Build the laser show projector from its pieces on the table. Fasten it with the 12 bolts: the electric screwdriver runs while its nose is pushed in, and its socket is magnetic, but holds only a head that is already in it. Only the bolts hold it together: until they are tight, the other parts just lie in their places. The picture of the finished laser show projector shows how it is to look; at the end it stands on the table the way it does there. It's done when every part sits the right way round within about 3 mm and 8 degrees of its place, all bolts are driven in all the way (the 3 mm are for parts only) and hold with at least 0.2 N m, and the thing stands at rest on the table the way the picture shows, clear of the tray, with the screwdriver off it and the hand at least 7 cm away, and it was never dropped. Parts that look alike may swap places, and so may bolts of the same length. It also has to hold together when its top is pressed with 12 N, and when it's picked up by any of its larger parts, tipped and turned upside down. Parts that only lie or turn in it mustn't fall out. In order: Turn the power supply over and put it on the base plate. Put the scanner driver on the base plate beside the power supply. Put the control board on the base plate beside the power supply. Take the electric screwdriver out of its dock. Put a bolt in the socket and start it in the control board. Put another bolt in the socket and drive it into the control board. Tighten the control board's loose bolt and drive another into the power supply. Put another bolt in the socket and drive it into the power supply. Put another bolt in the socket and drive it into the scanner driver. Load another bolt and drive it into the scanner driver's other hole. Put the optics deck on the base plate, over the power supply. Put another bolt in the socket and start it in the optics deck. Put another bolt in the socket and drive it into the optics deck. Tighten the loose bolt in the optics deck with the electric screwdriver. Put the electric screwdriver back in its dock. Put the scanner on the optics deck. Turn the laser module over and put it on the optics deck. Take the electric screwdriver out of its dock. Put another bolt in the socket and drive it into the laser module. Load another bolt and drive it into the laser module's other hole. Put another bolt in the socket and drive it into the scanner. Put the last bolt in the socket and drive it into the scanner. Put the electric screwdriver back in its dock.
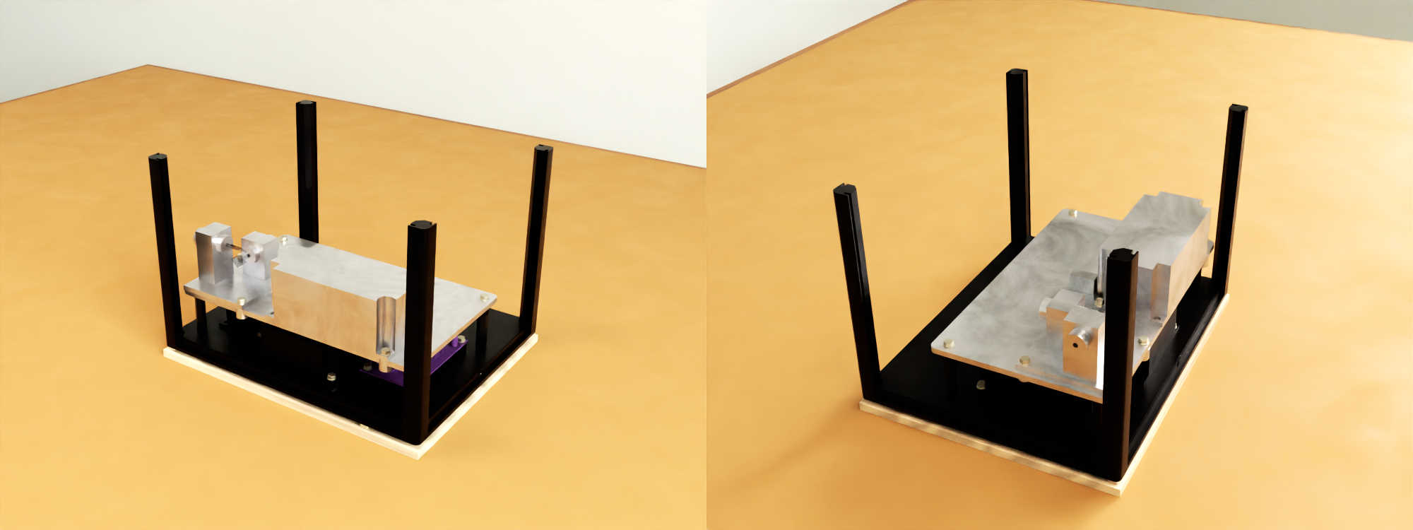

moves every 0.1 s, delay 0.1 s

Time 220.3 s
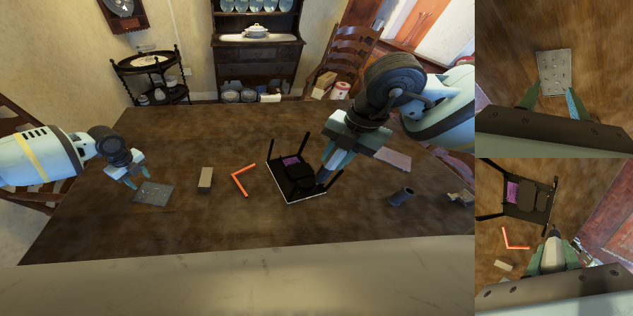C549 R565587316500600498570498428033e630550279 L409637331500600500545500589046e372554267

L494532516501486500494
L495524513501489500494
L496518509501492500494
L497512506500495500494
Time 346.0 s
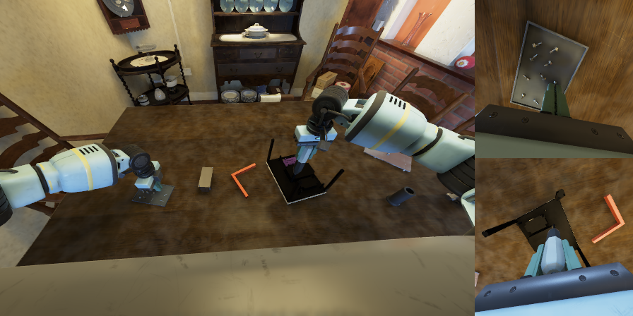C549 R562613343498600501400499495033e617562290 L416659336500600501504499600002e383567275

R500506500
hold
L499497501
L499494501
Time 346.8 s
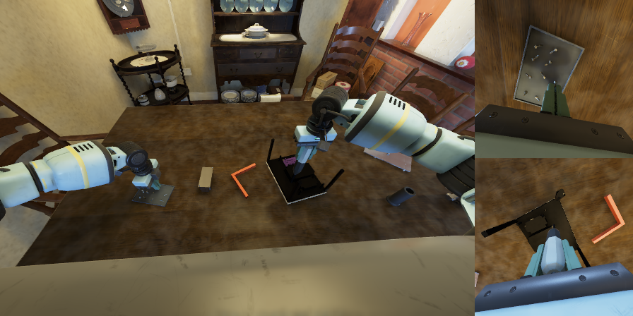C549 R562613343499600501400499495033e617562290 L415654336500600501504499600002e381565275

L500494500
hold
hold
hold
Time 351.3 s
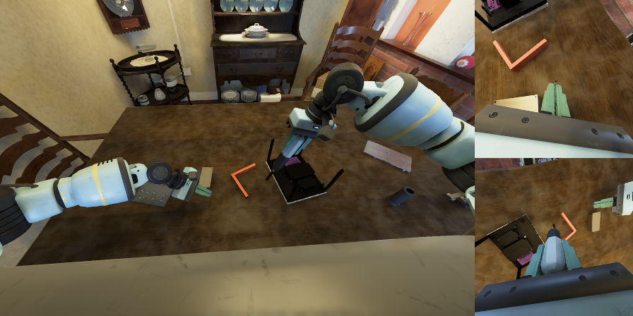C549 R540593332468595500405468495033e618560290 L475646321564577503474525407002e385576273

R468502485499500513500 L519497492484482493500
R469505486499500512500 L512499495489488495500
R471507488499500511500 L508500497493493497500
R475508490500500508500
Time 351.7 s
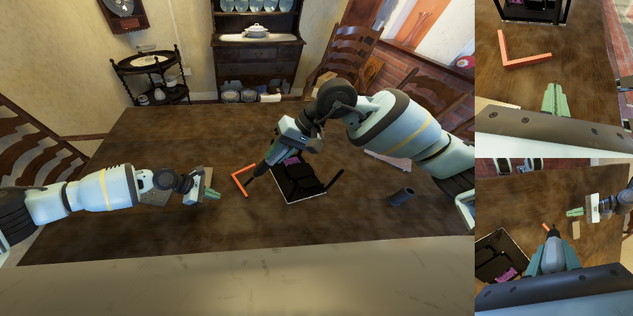C549 R526595325451587498413451496033e617566289 L484644318571570504503502400002e386578273

R480508492500500506500
R485507494500499505500
R489506496500499503500
R494505498
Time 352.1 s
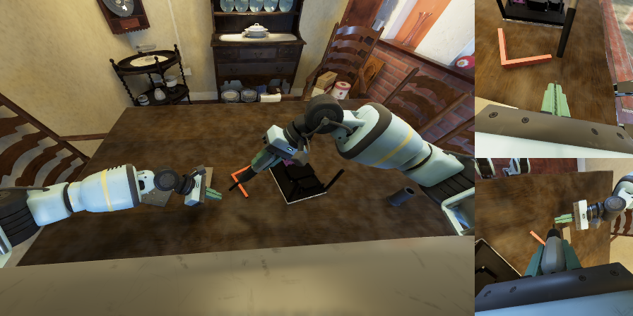C549 R517599321443582498418443496033e614571289 L485644318572570504506500400002e387578273

R497503499500500501500
hold
R500499500
hold
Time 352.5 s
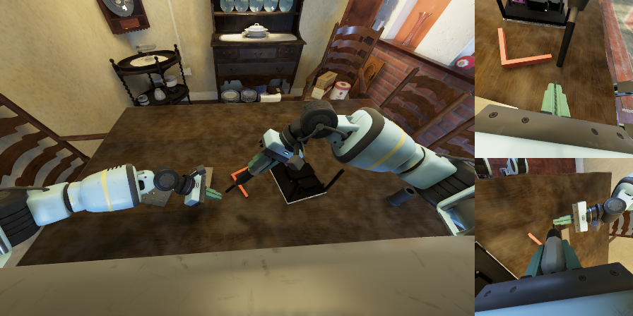C549 R515601321442581498419442495033e613573289 L485644318572570504506500400002e387578273

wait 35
R500500500
R498502499
R496504498
R494507498
R493509498
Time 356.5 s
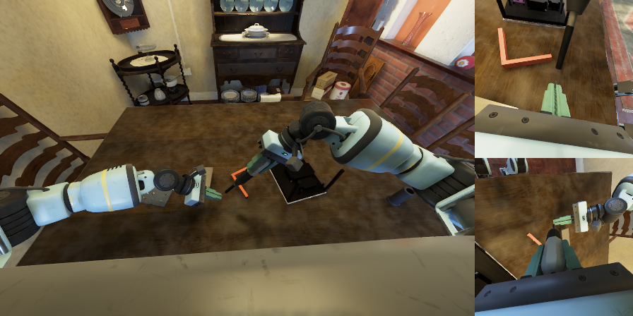C549 R514602321442581498419442495033e613573290 L485644318572570504506500400002e387578273

R493509499
R494507499
R495505499 L500499500
R496504499
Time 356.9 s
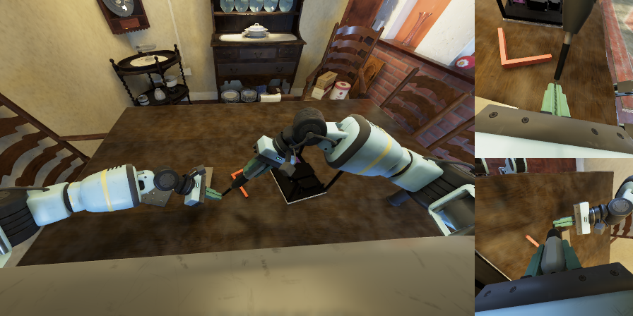C549 R511606320442582498419442495033e611576290 L485644318572570504506500400002e387578273

R497504499
R497504499 L501498500
R497503499
R497503499
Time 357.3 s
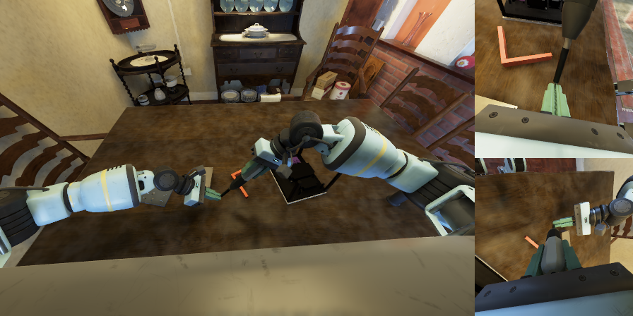C549 R510607320442581498419442495033e610577290 L484645318571570504506500400002e387578273

R498504499
R498504499
hold
hold
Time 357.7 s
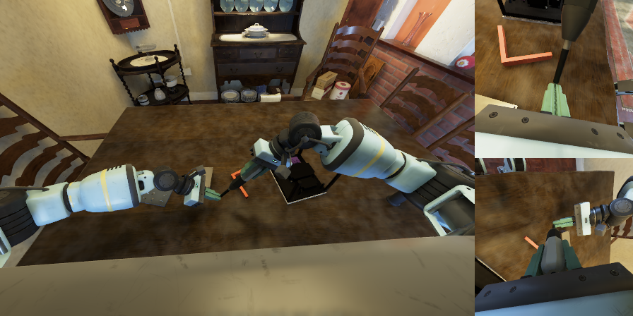C549 R509608320442581498419442495033e610577290 L484645318571571504506500400002e387578273

R500500499
R501499499
R501498499
R501499500
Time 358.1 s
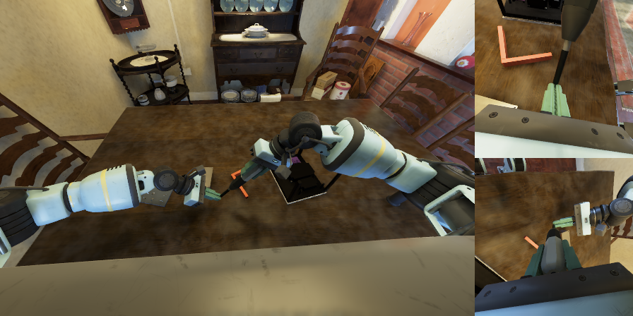C549 R510608320442581498419442495033e610577290 L484645318571570504506500400002e387578273

R500499500
hold
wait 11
R499501500
R498502500
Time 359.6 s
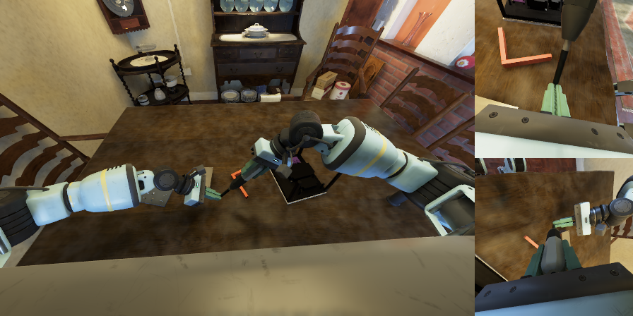C549 R510607320442581498419442495033e610576290 L485644318571570504506500400002e387578273

R497503499
R497504499
R497504499
R498504499
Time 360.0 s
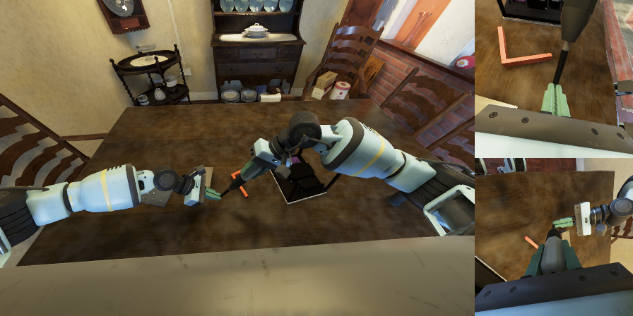C549 R509608320442581498419442495033e610577290 L484645318571570504506500400002e387578273

R498503499
hold
hold
R500500500
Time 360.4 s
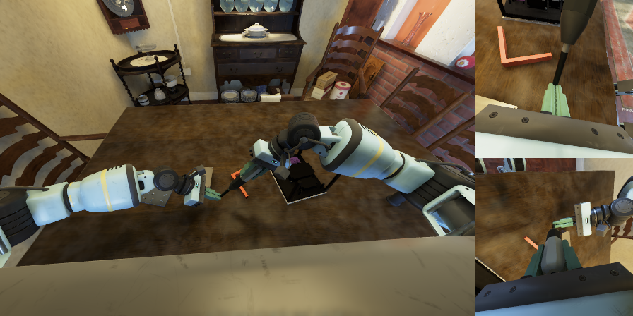C549 R509608320442581498419442495033e609577290 L484645318571570504506500400002e387578273

R501499500
R502497499
R502497499
hold
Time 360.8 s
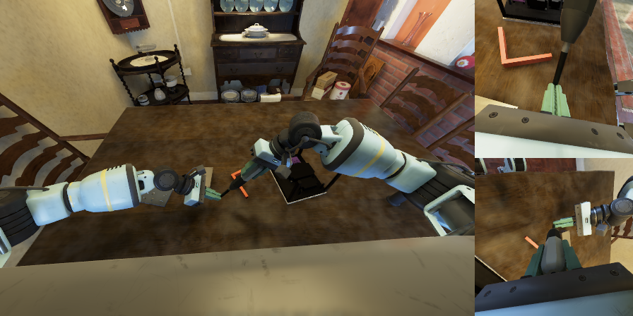C549 R510608320442581498419442495033e610577290 L485644318571570504506500400002e387578273

hold
hold
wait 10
R501498500
R502496500
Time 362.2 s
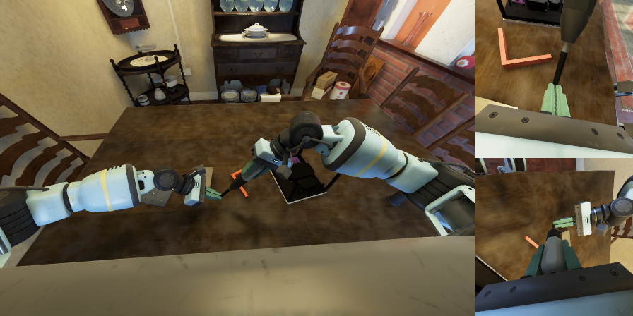C549 R510608320442581498419442495033e610577290 L485644318572570504506500400002e387578273

R504494500
R506491499
R508489499
R508488500
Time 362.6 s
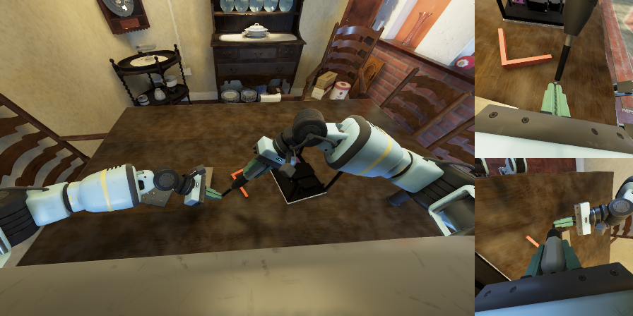C549 R512605320442581498419442496033e611576290 L485644318572570504506500400002e387578273

R507488501 L500501500
R506489501
R504492500
R503494500
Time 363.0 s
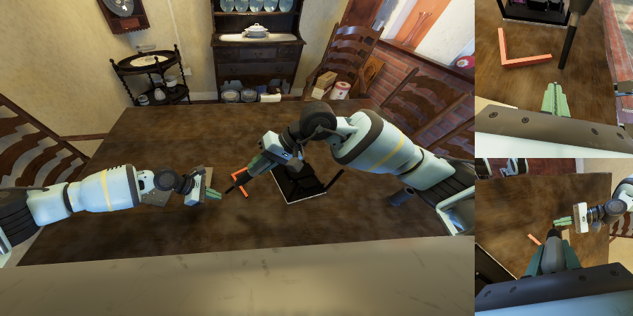C549 R515601320442582498419442495033e613573289 L485644318572570504506500400002e387578273

hold
R501498500
hold
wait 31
R499501500
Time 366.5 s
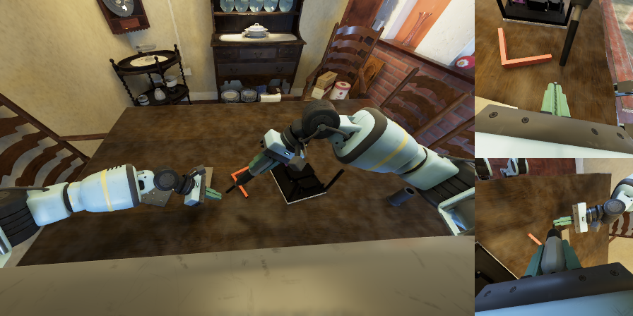C549 R515600320442581498419442495033e614573289 L485644318572570504506500400002e387578273

R497503499
R495506499
R493509500
R492511500
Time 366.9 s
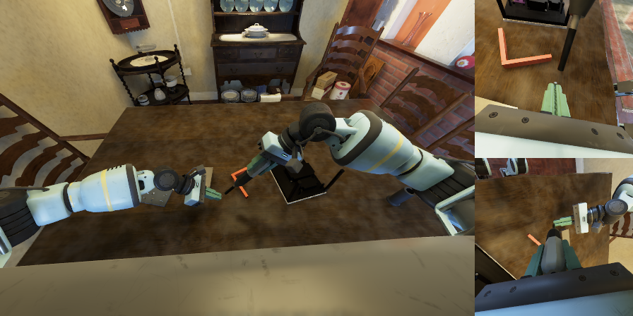C549 R514602320442581498419442495033e613574289 L485644318572570504506500400002e387578273

R492510499
R494507499
R496505500 L500499500
R497504500
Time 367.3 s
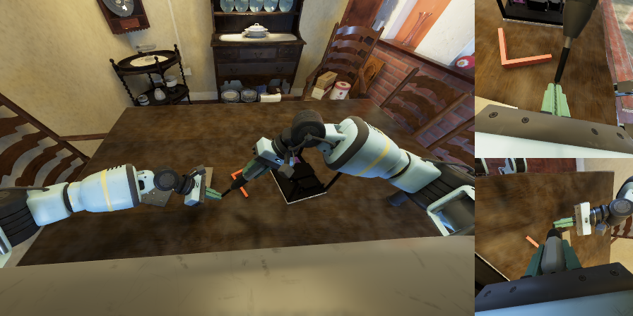C549 R511607320442582498419442495033e611576290 L485644318572570504506500400002e387578273

R496503499
R496503499
R496504500
R497504500
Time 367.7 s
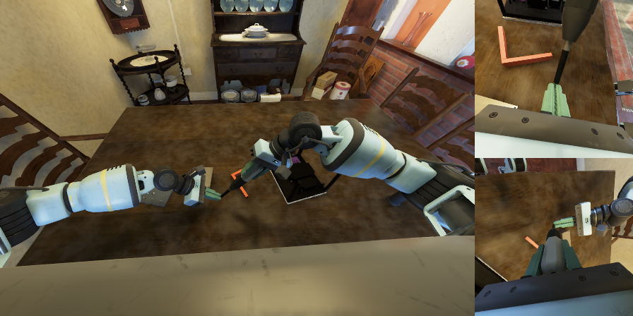C549 R510608320442582498418442495033e610577290 L484645318571570504506500400002e387578273

R497503500
hold
hold
R499500499
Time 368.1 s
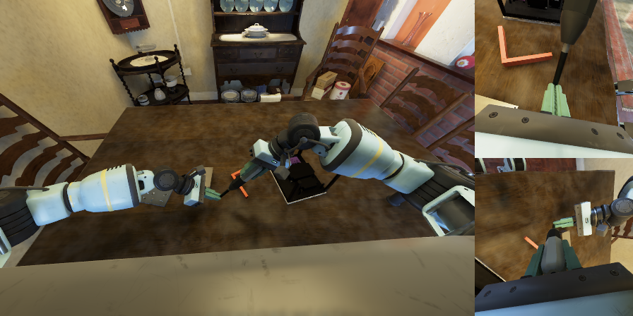C549 R509609320442581498419442495033e609577290 L484645318571570504506500400002e387578273

R500498499
R501497499
R501498500
hold
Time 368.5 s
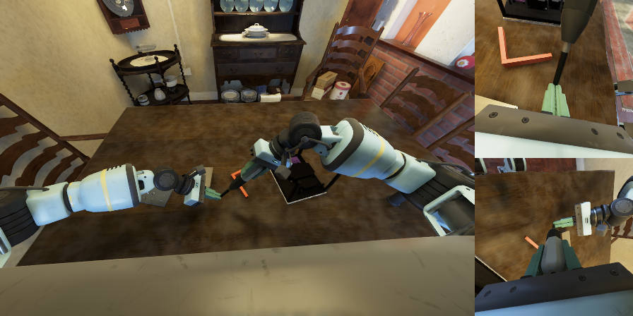C549 R510608320442581498419442495033e610577290 L484644318571570504506500400001e387578273

hold
hold
hold
hold
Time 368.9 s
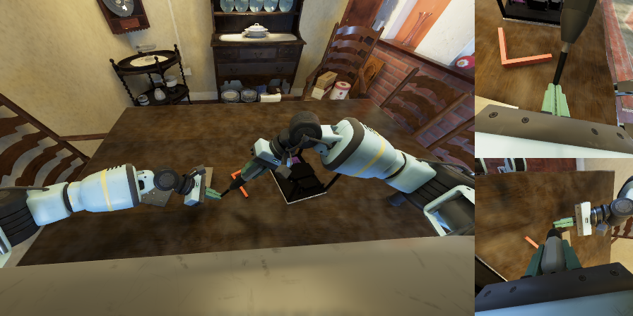C549 R510608320442582498419442495033e610577290 L485644318571570504506500400001e387578273

hold
hold
hold
hold
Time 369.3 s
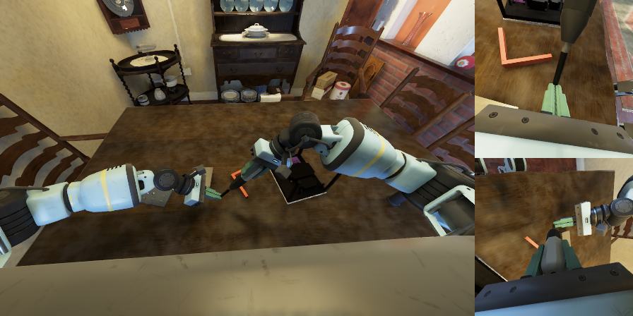C549 R510608320442582498419442495033e610577290 L485644318571570504506500400001e387578273

hold
hold
hold
L501500500500500500523
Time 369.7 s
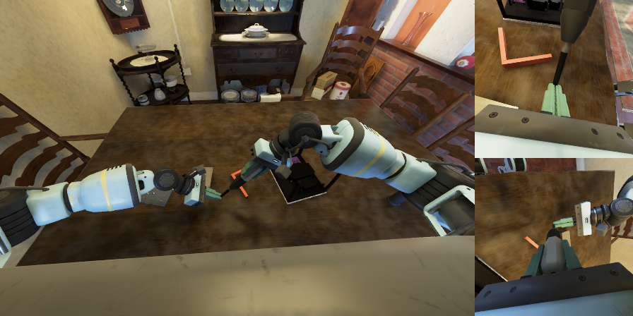C549 R510608320442582498419442495033e610577290 L485644318571570504506500400001e387578273

hold
hold
hold
hold
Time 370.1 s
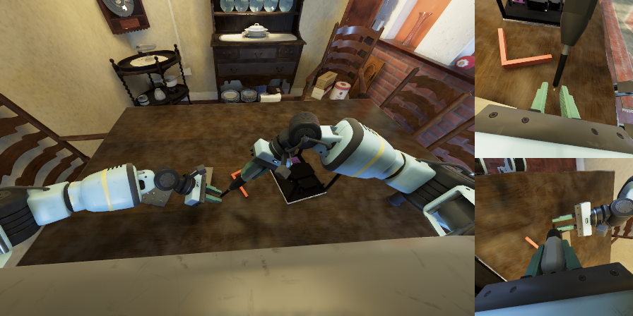C549 R509608320442582498419442495033e610577290 L485644318571570504506500400024e387578274

hold
hold
hold
hold
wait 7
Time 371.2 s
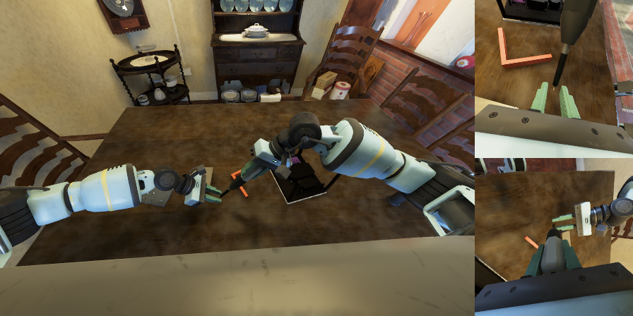C549 R509608320442581498419442495033e610577290 L485644318571570504506500400024e387578274

hold
hold
hold
hold
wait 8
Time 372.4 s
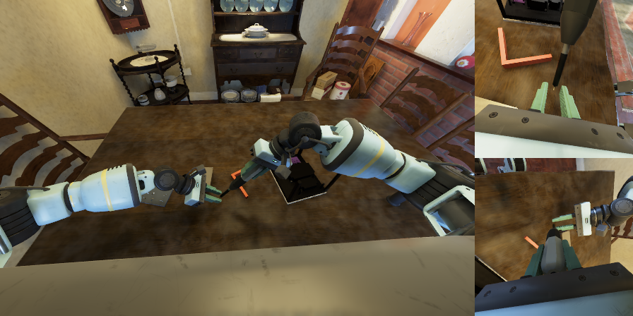C549 R509608320442581498419442495033e610577290 L485644318571570504506500400024e387578274

hold
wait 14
R500498500
R501496499 L499501499
R503494499 L497503500501500500503
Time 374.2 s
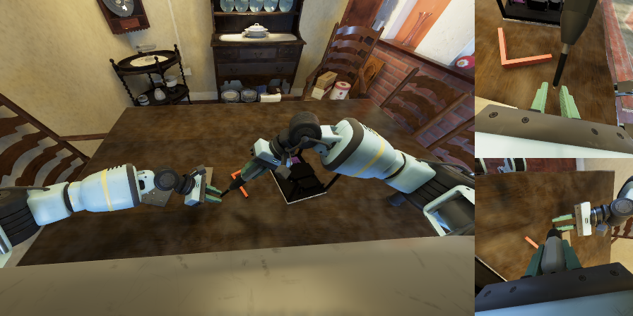C549 R509608320442582498419442495033e610577290 L485644318571570504506500400024e387578274

R506493500 L493506500503503501500
R510491502500500500500 L489507501506506502494
R514489505500500499500 L484507502511511504500
R518489508500500497500 L480508502516517506493
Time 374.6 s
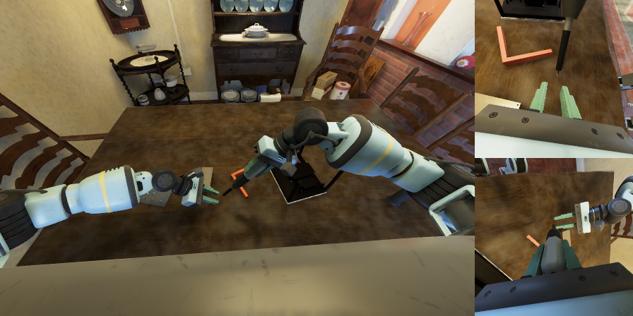C549 R513605320443582498418442495033e611576290 L481647318570571504499507400021e386579272

R524489512500500496500 L476507503520523507500
R528490516500500494500 L472506504524529509500
R532493521501500493500 L470503505527534510500e492490497
R534495524501501492500 L468501505529538511496
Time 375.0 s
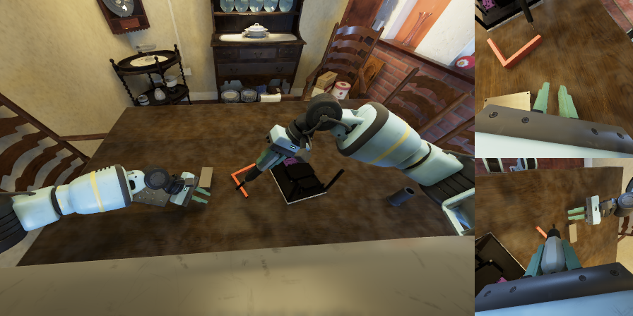C549 R524601326449586498414449495033e615571289 L470650320563578503461535415019e383578270

R535496524501501492500 L468500505528541512500
R535496523501500492500 L468501504526542512500
R534495522501500492500 L468502505525543511500e494490499
R534495522500500491500 L468502505524544511497
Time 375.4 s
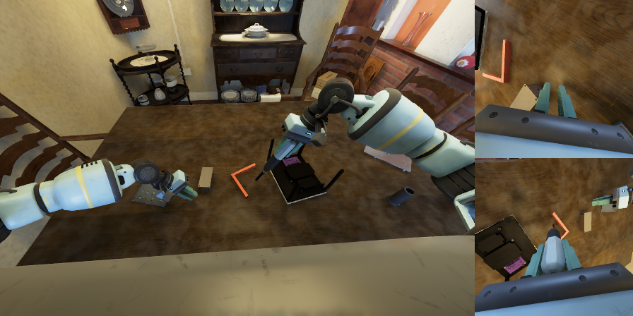C549 R539599337460592499408460495033e617566289 L456650322550586502417549472015e380574268

R534496523501500491500 L467501504522544511507
R534497524501500492500 L468499503520545511500
R535498523501500492500 L469499503518546511500e495490499
R535498522501500491500 L470499504516547511497
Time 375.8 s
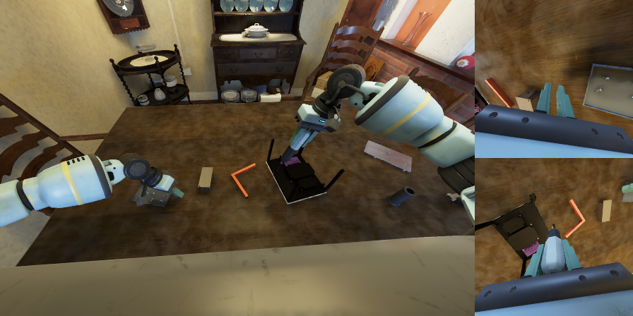C549 R554598347473596499404473495033e617562290 L442650324537593502417532545012e377570267

R534499521501500491500 L469499505515547511500
R532498522501500492500 L467500505513547511500
R532499522500500492500 L467501504511548510500e498491500
R532500521501500492500 L468501504510549510500
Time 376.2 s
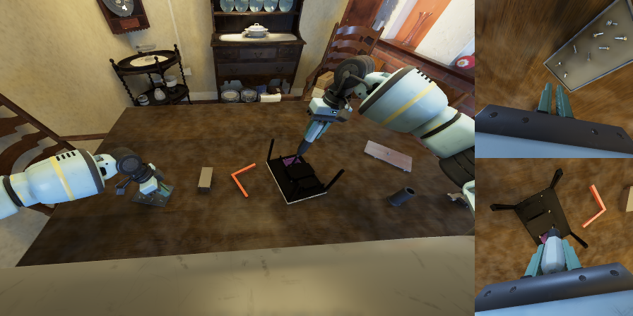C549 R569598356485599500401485494033e616558292 L428650326523597501466507594009e375567266

R529502519501500493500 L467501505508549510500
R524504516501500494500 L467502503506547510503
R517504512501500495500 L470502504504542509503e499494501
R512505509500500496500 L475503504503537508496
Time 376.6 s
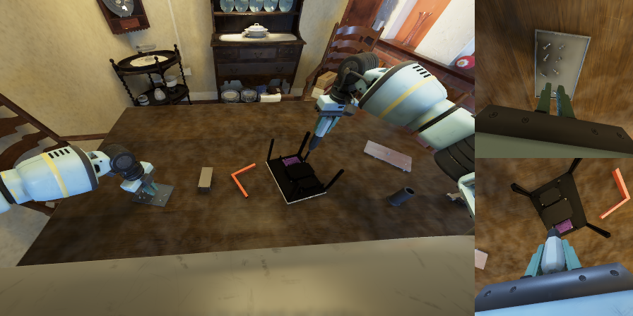C549 R580600364495600501400495494033e613556294 L414651328509600501535496593012e374564266

R507504505 L481502503501530506500
R504502502 L486502501500522504500
L492501501500513503500
L496502500500507502500
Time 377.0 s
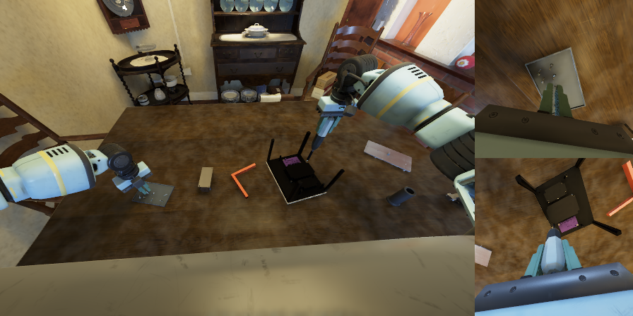C549 R583602366498600501400498494033e612556295 L407652329501600500570499572007e374563267

hold
hold
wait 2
L500500500
hold
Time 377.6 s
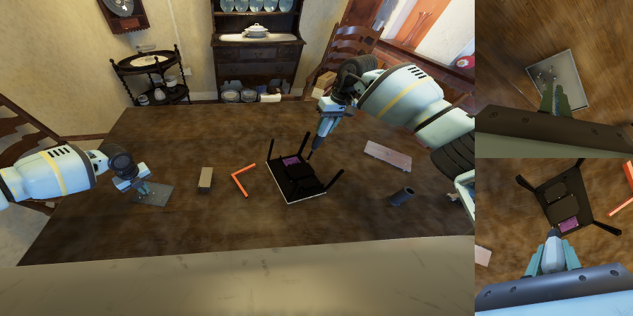C549 R583602366498600501400498494033e612556295 L406652329500600500572500569007e374563267

hold
hold
hold
hold
hold
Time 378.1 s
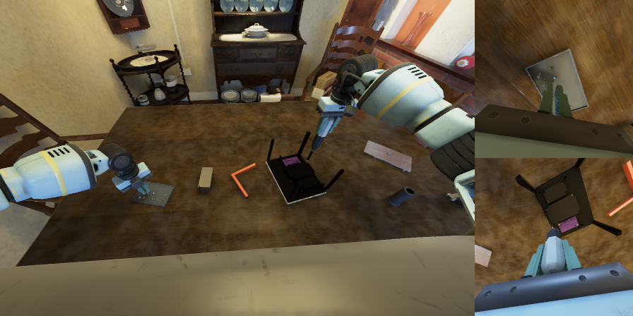C549 R583602366498600501400498494033e612556295 L406652329500600500572500569007e374563267

hold
hold
hold
hold
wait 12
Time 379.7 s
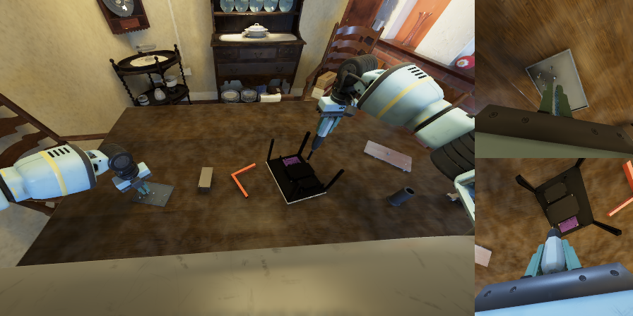C549 R583602366498600501400498494033e612556295 L406652329500600500572500569007e374563267

hold
hold
hold
hold
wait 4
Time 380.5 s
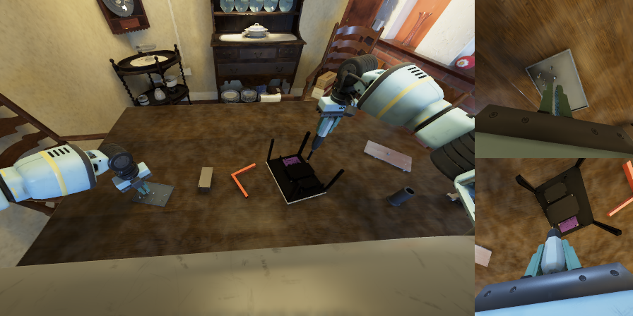C549 R583602366498600501400498494033e612556295 L406652329500600500572500569007e374563267

hold
hold
hold
hold
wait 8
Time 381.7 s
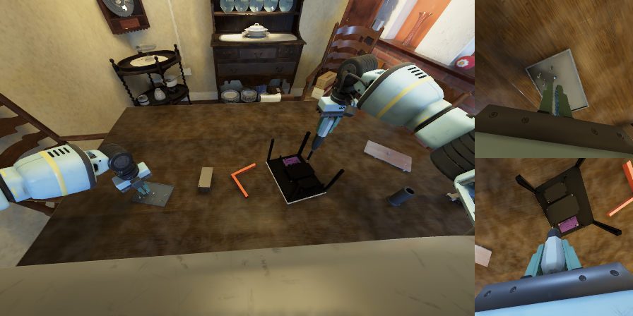C549 R583602366498600501400498494033e612556295 L406652329500600500572500569007e374563267

hold
hold
hold
hold
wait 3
